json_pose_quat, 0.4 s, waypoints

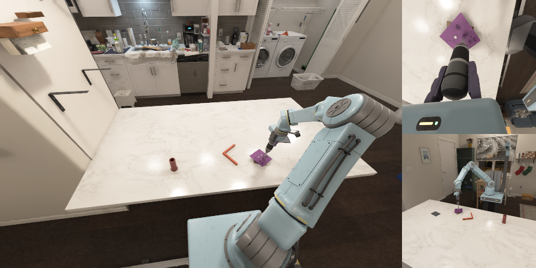R 497 -317 966, 0 0 -100, -100 -3 0, 38. Base. Camera 20 176 1569, 71 -8 -70, -12 -99 0
{"arm": {"position": [0.497, -0.317, 0.966], "rotation": [0.002, 0.717, -0.697, -0.001], "gripper": 0.038}, "base": [0.000, 0.000, 0.000]}

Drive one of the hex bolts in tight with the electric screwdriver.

{"arm": {"position": [0.498, -0.317, 0.967], "rotation": [0.002, 0.719, -0.695, 0.000], "gripper": 0.028}}
